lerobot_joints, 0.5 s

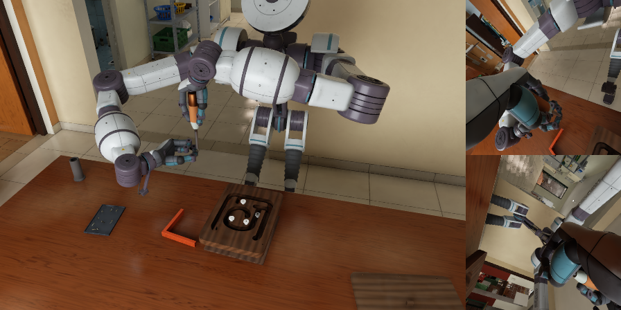R joints 106 58 -92 97 -12 107 -7, 521 -184 243, -34 94 -4, -94 -33 9, 0, tips 24 50 133, 28 66 135, 9 55 83. L joints 129 17 -79 103 -58 73 140, 520 -187 379, 6 1 -100, 59 81 4, 25, tips 21 -32 153, 35 -77 154, 9 -78 154. Torso joints 394. Base. Camera 1540 242 971, -79 -23 -56, -27 96 -2
{"right_j1.pos": 106.5, "right_j2.pos": 58.4, "right_j3.pos": -91.8, "right_j4.pos": 97.2, "right_j5.pos": -11.7, "right_j6.pos": 106.6, "right_j7.pos": -7.2, "right_grip.pos": 0, "right_thumb_x.pos": 24.2, "right_thumb_y.pos": 49.7, "right_thumb_z.pos": 132.8, "right_index_x.pos": 27.7, "right_index_y.pos": 65.7, "right_index_z.pos": 134.9, "right_middle_x.pos": 8.7, "right_middle_y.pos": 54.5, "right_middle_z.pos": 82.7, "left_j1.pos": 129.5, "left_j2.pos": 17.5, "left_j3.pos": -79.0, "left_j4.pos": 103.3, "left_j5.pos": -58.4, "left_j6.pos": 72.7, "left_j7.pos": 140.0, "left_grip.pos": 21, "left_thumb_x.pos": 21.2, "left_thumb_y.pos": -32.4, "left_thumb_z.pos": 153.1, "left_index_x.pos": 34.6, "left_index_y.pos": -77.2, "left_index_z.pos": 154.3, "left_middle_x.pos": 9.1, "left_middle_y.pos": -78.0, "left_middle_z.pos": 153.7, "t1.pos": 393.6, "forward.pos": 0.0, "left.pos": 0.0, "turn_left.pos": 0.0}

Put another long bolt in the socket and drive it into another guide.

{"right_j1.pos": 106.4, "right_j2.pos": 58.4, "right_j3.pos": -91.8, "right_j4.pos": 97.2, "right_j5.pos": -11.7, "right_j6.pos": 106.6, "right_j7.pos": -7.2, "right_grip.pos": 0, "right_thumb_x.pos": 24.8, "right_thumb_y.pos": 52.1, "right_thumb_z.pos": 131.6, "right_index_x.pos": 27.8, "right_index_y.pos": 63.7, "right_index_z.pos": 133.8, "right_middle_x.pos": 8.6, "right_middle_y.pos": 54.5, "right_middle_z.pos": 82.8, "left_j1.pos": 129.1, "left_j2.pos": 17.5, "left_j3.pos": -79.3, "left_j4.pos": 103.6, "left_j5.pos": -58.8, "left_j6.pos": 72.4, "left_j7.pos": 140.0, "left_grip.pos": 8, "left_thumb_x.pos": 23.0, "left_thumb_y.pos": -59.6, "left_thumb_z.pos": 145.0, "left_index_x.pos": 32.7, "left_index_y.pos": -66.3, "left_index_z.pos": 151.1, "left_middle_x.pos": 8.1, "left_middle_y.pos": -62.2, "left_middle_z.pos": 146.1, "t1.pos": 393.7, "forward.pos": 0.1, "left.pos": 0.0, "turn_left.pos": 0.0}
